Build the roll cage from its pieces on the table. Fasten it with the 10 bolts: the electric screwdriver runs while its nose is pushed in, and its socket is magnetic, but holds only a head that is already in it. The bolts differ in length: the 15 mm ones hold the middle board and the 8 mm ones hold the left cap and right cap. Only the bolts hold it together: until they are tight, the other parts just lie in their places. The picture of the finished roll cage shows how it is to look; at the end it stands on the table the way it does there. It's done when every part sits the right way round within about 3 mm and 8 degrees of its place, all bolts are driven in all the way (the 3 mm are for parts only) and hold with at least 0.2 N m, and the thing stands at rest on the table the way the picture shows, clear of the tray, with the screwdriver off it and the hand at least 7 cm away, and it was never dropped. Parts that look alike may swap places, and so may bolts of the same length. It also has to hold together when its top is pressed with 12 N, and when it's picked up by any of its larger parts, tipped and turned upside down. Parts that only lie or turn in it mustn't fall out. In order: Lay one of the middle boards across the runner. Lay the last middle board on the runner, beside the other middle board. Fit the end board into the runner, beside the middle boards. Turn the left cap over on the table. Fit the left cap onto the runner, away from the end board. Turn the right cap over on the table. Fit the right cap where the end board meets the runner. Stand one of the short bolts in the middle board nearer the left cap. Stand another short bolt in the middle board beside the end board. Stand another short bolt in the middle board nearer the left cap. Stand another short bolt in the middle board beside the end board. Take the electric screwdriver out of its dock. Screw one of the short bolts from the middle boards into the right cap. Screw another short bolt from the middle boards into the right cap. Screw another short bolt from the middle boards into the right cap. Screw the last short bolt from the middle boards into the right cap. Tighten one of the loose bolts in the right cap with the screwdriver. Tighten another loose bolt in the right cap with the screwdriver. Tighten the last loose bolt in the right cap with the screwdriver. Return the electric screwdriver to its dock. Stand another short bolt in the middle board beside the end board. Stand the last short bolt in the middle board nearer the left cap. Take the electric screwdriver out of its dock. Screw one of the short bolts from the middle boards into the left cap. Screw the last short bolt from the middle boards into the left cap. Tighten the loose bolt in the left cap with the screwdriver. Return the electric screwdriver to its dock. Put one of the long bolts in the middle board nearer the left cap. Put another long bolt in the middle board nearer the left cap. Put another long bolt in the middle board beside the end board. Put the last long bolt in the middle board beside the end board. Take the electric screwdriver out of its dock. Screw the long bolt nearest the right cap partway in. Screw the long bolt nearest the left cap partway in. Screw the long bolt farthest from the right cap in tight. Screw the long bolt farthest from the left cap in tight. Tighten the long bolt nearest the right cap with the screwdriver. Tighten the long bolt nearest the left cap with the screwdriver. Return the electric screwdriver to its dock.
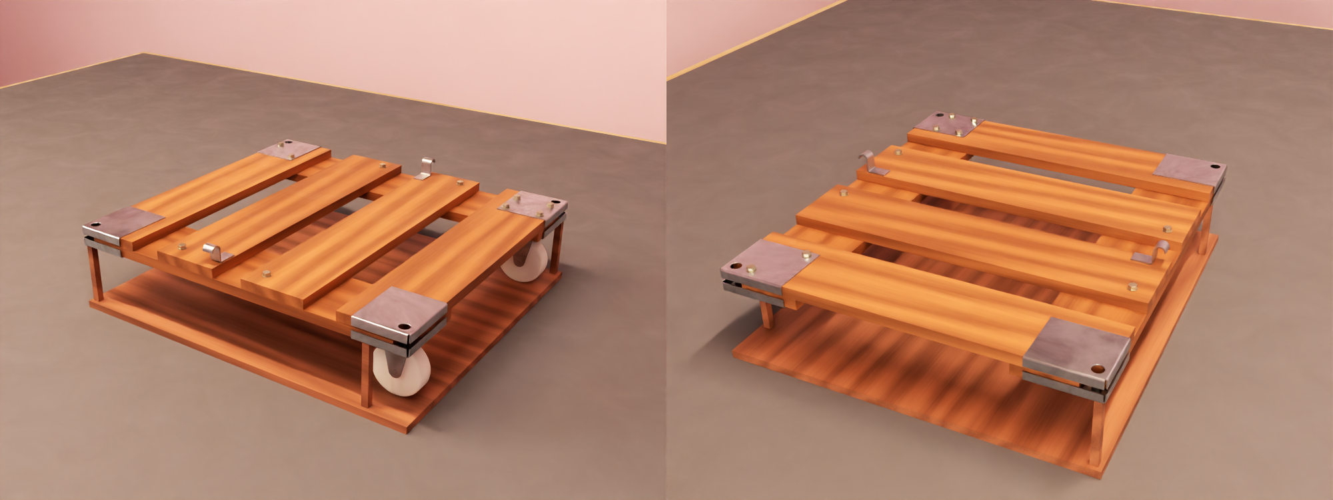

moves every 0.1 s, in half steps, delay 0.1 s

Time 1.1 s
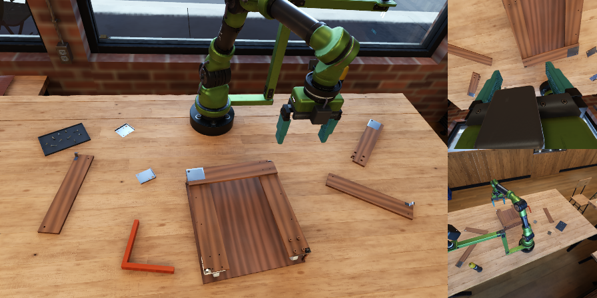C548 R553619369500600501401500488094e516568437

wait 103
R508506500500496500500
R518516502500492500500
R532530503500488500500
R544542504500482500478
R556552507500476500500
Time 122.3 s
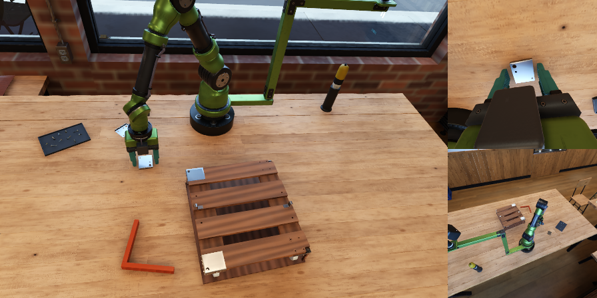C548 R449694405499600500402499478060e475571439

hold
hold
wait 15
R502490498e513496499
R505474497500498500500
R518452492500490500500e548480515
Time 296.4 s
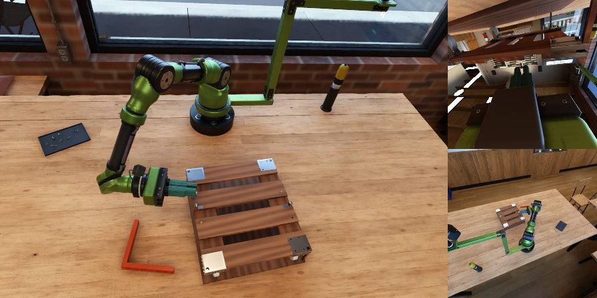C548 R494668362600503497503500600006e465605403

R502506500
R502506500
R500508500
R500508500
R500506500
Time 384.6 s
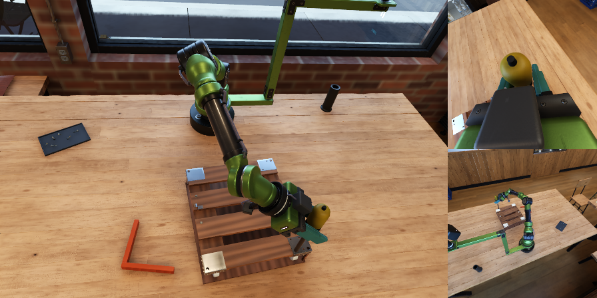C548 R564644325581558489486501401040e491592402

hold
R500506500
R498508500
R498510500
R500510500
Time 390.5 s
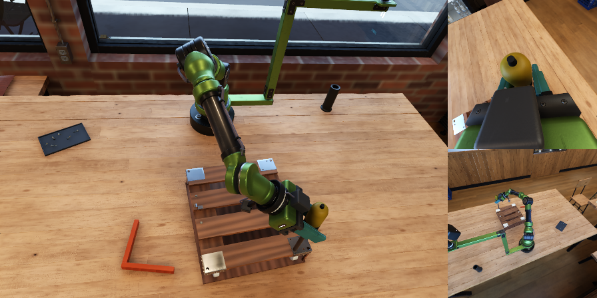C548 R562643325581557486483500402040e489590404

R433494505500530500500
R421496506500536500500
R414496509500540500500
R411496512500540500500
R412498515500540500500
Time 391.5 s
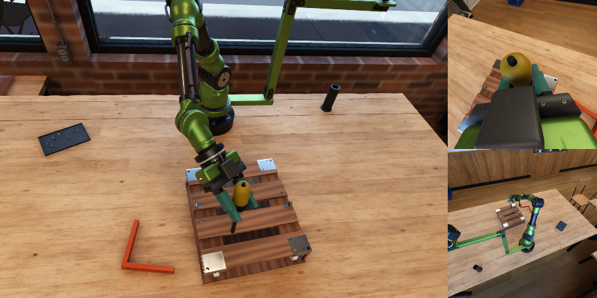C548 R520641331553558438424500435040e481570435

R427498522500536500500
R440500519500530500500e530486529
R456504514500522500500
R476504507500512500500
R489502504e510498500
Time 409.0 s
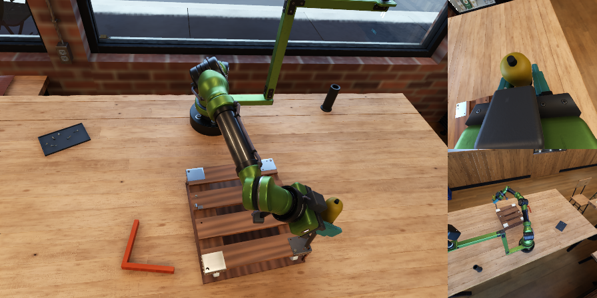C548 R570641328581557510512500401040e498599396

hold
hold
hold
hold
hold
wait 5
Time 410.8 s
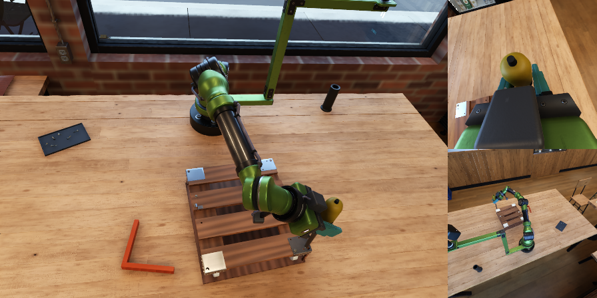C548 R570641328581557510512500401040e498599396

hold
hold
hold
hold
hold
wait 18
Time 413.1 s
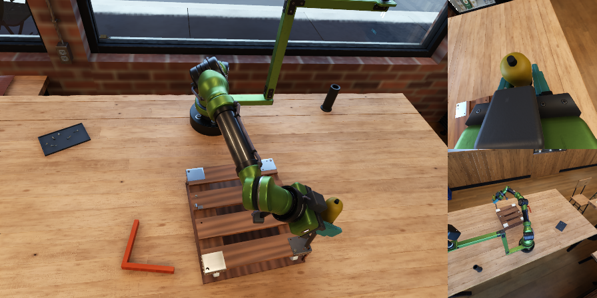C548 R570641328581557510512500401040e498599396

hold
hold
hold
hold
hold
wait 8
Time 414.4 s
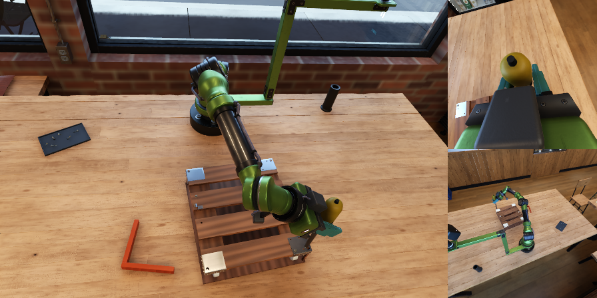C548 R570641328581557510512500401040e498599396

hold
hold
hold
hold
hold
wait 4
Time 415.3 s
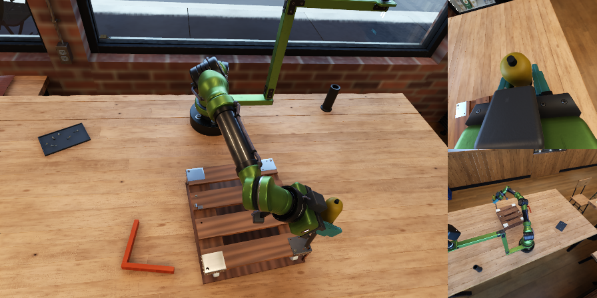C548 R570641328581557510512500401040e498599396

hold
hold
hold
hold
hold
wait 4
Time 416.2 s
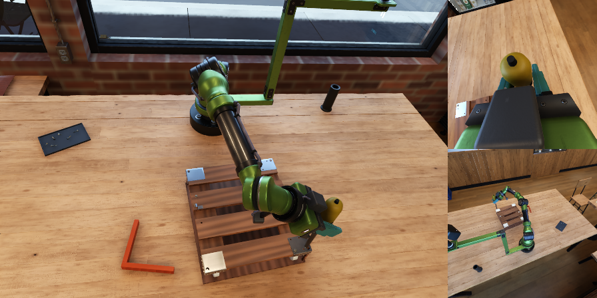C548 R570641328581557510512500401040e498599396

hold
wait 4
R500500500
R500504500500498502500
R500508498
R498508498
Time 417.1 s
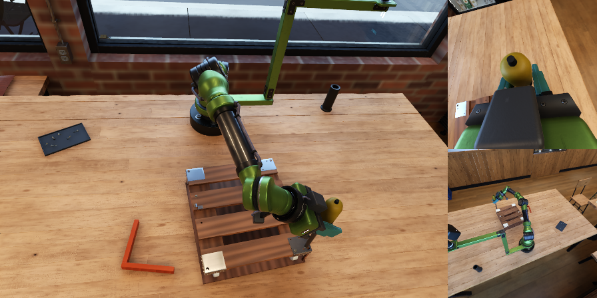C548 R570641328581558510512500401040e498600395

R498506500
R500504502
R500504502
R498504500
hold
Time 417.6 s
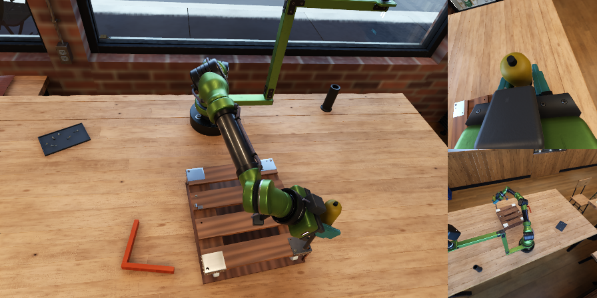C548 R570643328581558510512500401040e498600395

R500502500
hold
hold
R500498500
hold
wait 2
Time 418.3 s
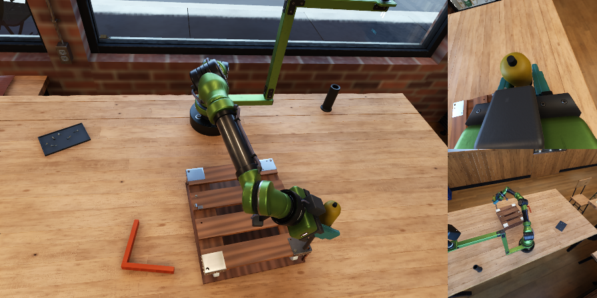C548 R570644328581558510512500401040e498600395

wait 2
R498500500
R498502500
R498504500
R500504500
R500504502
hold
R498504502
R498504500
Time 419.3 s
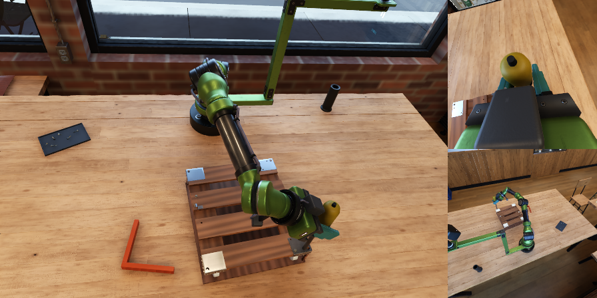C548 R570644328581558510512500401040e498600395

R498504498
R500504498
R502504498
hold
R502504500
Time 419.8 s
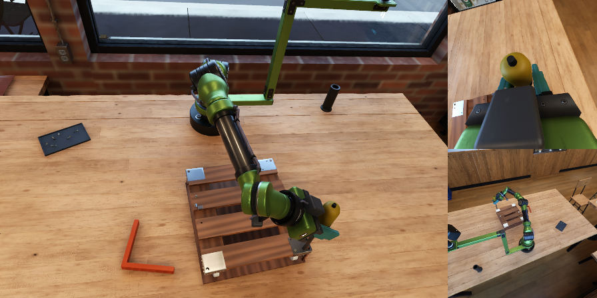C548 R570644328581558510512500401040e498601395

R502504502
R500506502
R500508500
R500510500
R500512500
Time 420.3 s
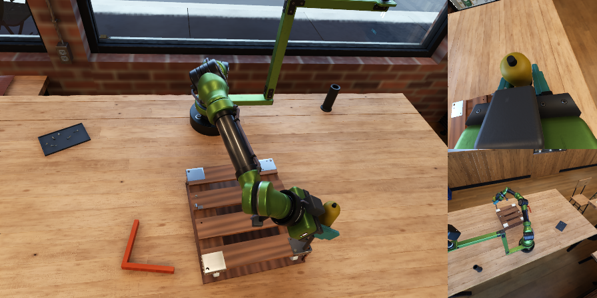C548 R570644328581558510512500401040e498601395

hold
R498510500
hold
hold
hold
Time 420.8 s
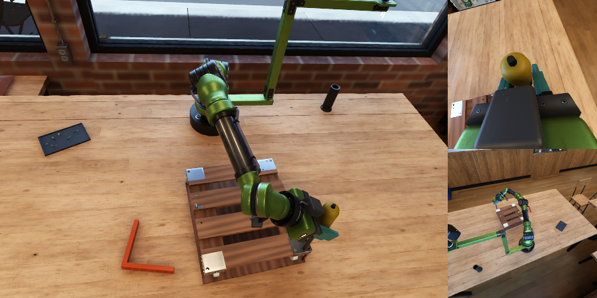C548 R570645328581557510512500401040e498601395

hold
hold
hold
hold
hold
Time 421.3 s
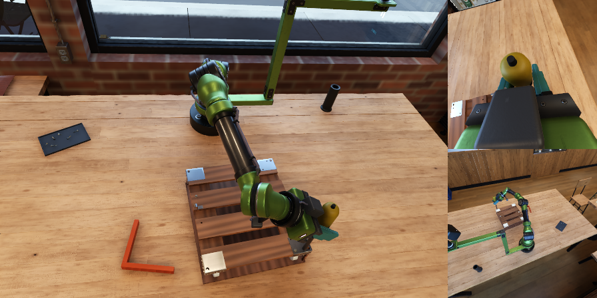C548 R570645328581557510512500401040e498601395

hold
hold
R500504500
R500502500
R500500500
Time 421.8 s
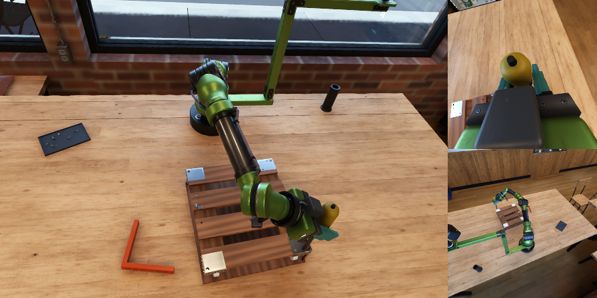C548 R570645328581558510512500401040e498601395

R500498500
hold
hold
hold
hold
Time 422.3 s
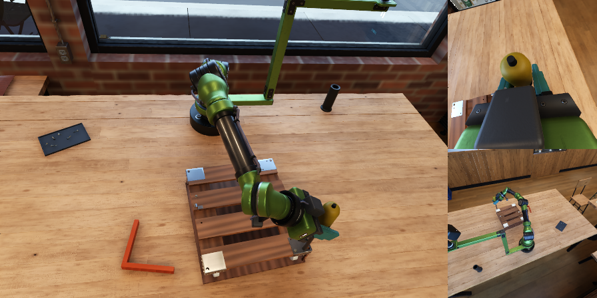C548 R570644328581558510512500401040e498601395

hold
hold
hold
hold
hold
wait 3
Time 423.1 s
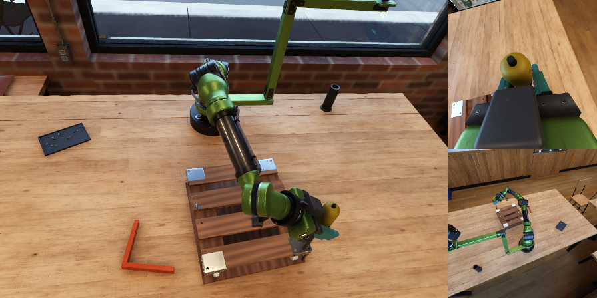C548 R570644328581558510512500401040e498601395

hold
hold
hold
hold
hold
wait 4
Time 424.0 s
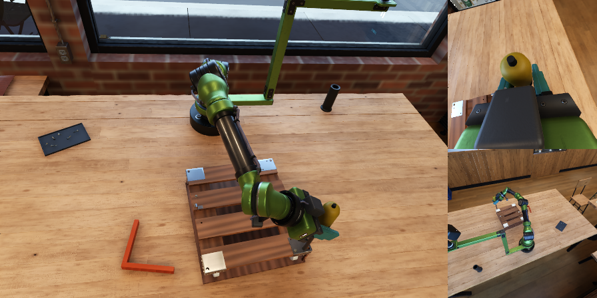C548 R570644328581558510512500401040e498601395

hold
hold
hold
hold
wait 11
R496494501500502500500
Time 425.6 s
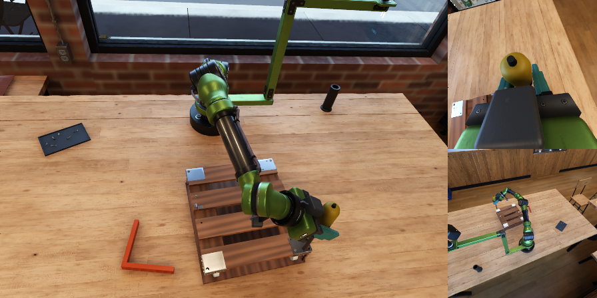C548 R570644328581558510512500401040e498601395

R492488500
R476480505502506500500
R458478513502512502500
R442484520500518500500
R429492525500520500500
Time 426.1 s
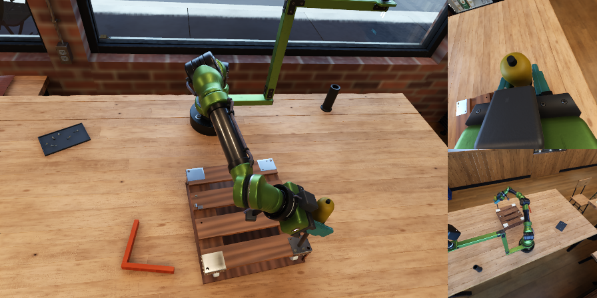C548 R565642329581558506507501400040e494596398

R418496528500522500500
R413498529500524500500
R411498531500526500500
R413498531500526500500
R414498534502526500500
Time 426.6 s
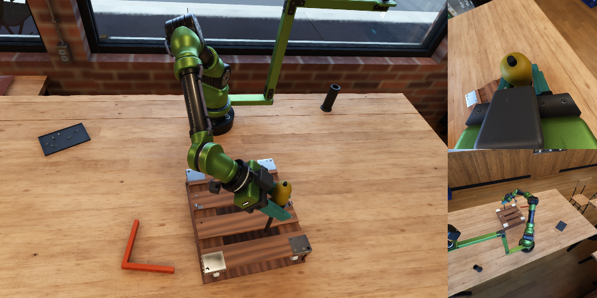C548 R543641336581557487485500401040e482581415

R414500534502524500500
R416500536500524502500
R419500539500526502500e513466560
R421502541502526500500e531468554
R423500542500524500500e536472547
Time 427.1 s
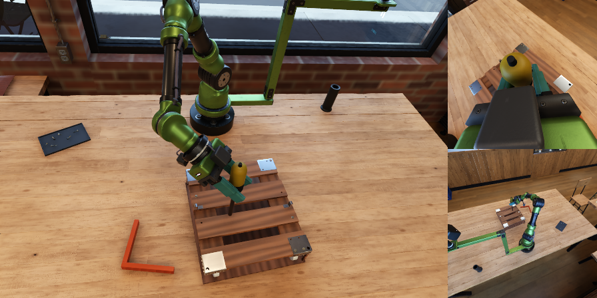C548 R520641346575558468461500408040e480571433

R427500543500524500500
R431500542500524500500e533482536
R445500535500518500500
R461500526500514500500
R474504517
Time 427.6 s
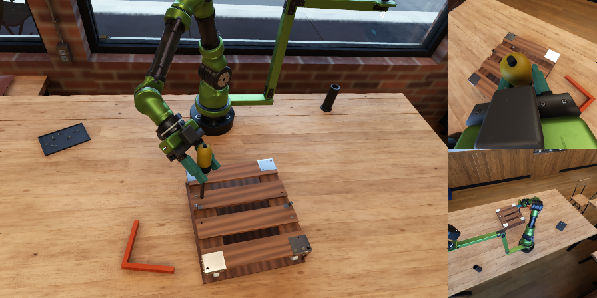C548 R501641357566558452442500419040e488566445

R488502508500504500500
hold
hold
hold
R500498500
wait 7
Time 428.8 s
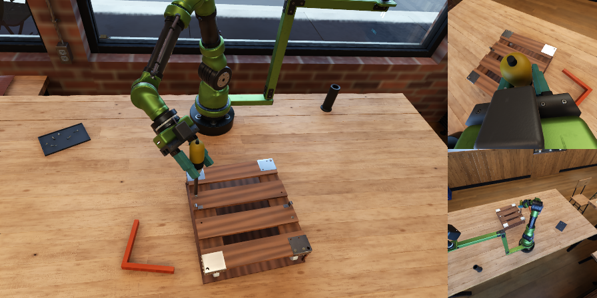C548 R498642359564558450438500421040e489565446

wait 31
R500502500
R500506500
R500508500
R502508500
R500508502
R500506502
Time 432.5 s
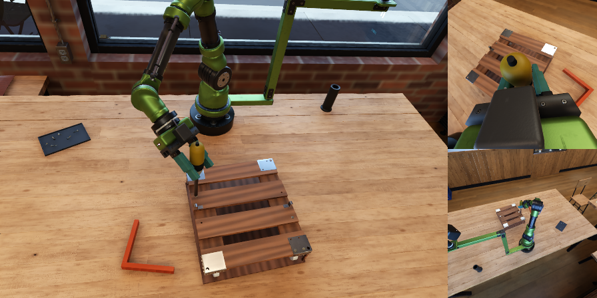C548 R498644359564558450438500421040e489565446

R498506500
R500508500
R500508500
R500508500500500500500
R500508500
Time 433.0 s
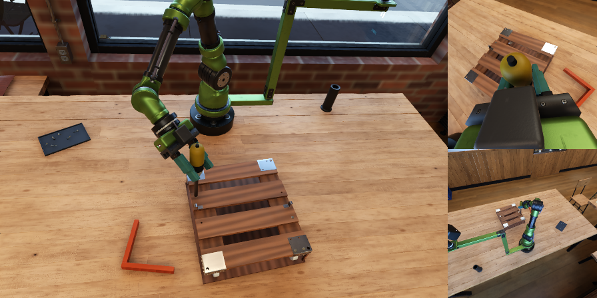C548 R498645359564558450438500421040e488566445

hold
hold
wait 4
R500500500
R500498500
hold
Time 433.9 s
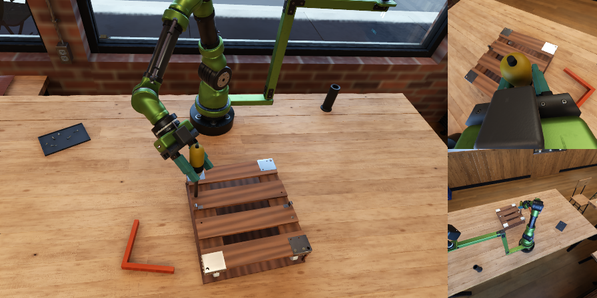C548 R498645359564558450438500421040e488566445

hold
hold
hold
hold
hold
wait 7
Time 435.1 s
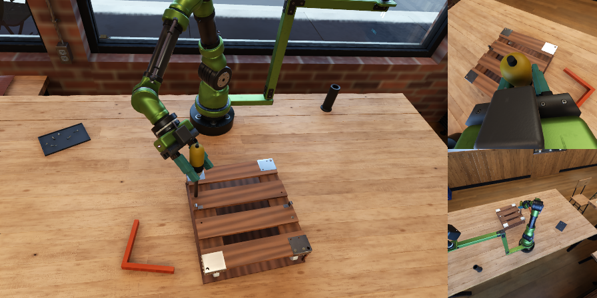C548 R498645359564558450438500421040e488566445

hold
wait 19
R502498500
R502490500
R509482496500498500500
R519476488500494500500
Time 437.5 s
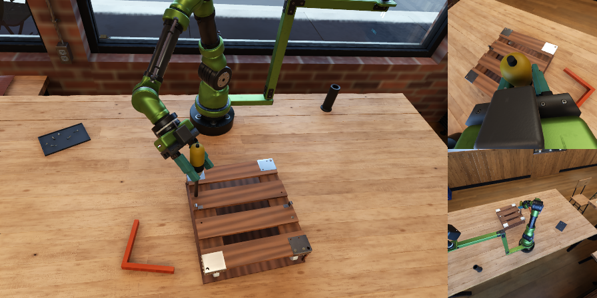C548 R498644359564558450438500421040e488566445

R535478479500492500500
R552486471498488498500
R561494467498486498500
R570496465500484500500
R578496463500482500500
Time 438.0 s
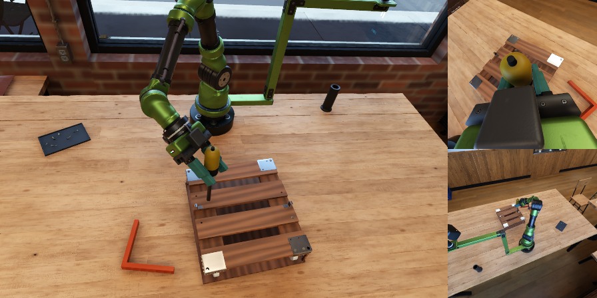C548 R509641353569558456446500416040e488566442

R580496463500482500500
R580496465500482500500
R584496466498482500500
R585498468498484500500
R587498471500484500500
